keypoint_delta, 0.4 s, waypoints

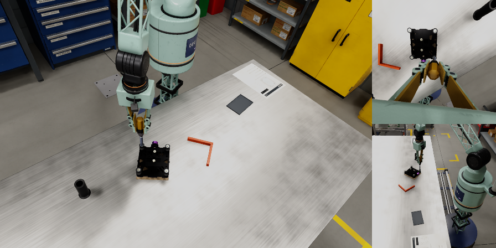R -116 820 657, 2 100 2, -99 2 10, 32. Base. Camera 1011, 7 76 64, 100 -9 0

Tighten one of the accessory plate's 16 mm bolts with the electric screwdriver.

R500502500468501504532500497
